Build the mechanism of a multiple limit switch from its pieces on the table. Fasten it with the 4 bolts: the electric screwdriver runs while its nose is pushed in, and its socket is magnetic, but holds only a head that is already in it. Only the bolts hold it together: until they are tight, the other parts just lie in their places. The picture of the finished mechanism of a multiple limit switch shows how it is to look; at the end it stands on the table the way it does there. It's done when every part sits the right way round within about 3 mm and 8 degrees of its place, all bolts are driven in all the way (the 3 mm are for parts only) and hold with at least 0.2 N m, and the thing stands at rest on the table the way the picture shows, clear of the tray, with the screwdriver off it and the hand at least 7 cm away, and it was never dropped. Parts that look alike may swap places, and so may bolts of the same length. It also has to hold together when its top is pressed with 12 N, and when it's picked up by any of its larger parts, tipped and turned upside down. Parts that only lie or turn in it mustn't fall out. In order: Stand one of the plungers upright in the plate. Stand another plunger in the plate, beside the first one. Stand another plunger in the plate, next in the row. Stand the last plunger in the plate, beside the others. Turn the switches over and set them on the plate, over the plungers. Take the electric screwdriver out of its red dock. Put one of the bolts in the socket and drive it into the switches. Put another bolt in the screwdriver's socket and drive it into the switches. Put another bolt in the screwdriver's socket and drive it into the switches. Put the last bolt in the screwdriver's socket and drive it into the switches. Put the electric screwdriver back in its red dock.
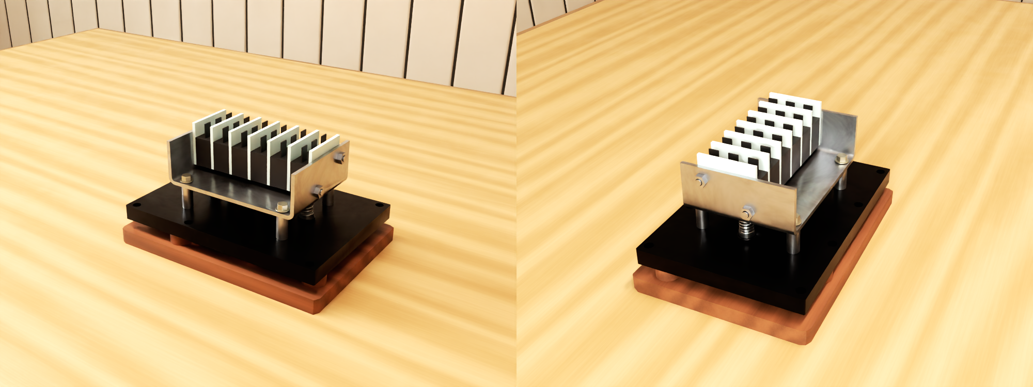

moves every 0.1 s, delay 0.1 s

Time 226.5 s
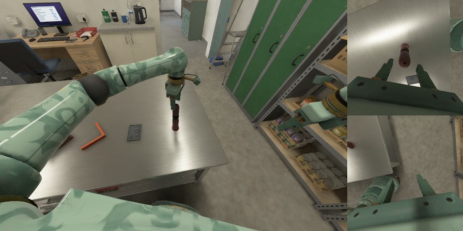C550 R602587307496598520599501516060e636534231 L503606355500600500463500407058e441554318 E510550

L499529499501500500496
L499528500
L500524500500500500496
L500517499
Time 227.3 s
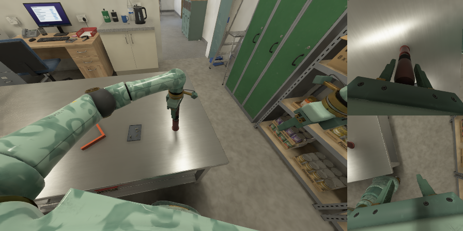C550 R602586307496598520599501516060e636534231 L503623355500600500463500407050e443564315 E510550

L500500500500500499460
L499500498500500500490
L500500498500500500490
L500500499499500500490
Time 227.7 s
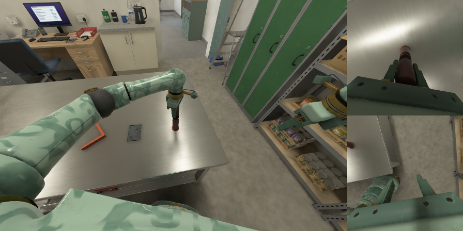C550 R602587307496598520599501516060e636534231 L503623355500600501463501407037e442564315 E510550

hold
hold
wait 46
R498501500500499500474 L499497498
R494504502499496500500 L500491498
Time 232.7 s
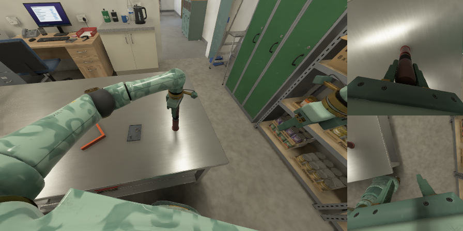C550 R602587307496598520599501516060e636534231 L503623355500600501463501407037e442564315 E510550

R487508505499492499500 L500482498
R480513509499488499500 L500471499
R473518513498484499500 L500464501
R468521516497480499500 L501459502
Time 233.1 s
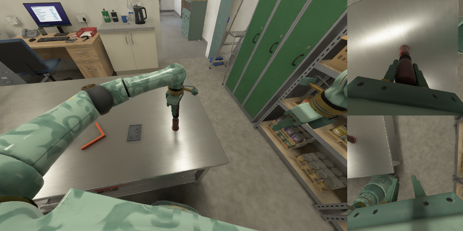C550 R595591311494598517595501531034e634535240 L503614354500600500463500407037e441558317 E510550

R465523518497478498500 L501455500500499500500
R463523518497478498500 L499453496500496500500
R464523517497477498500 L497458491500489500500
R465523517498477498500 L496469485500479500500
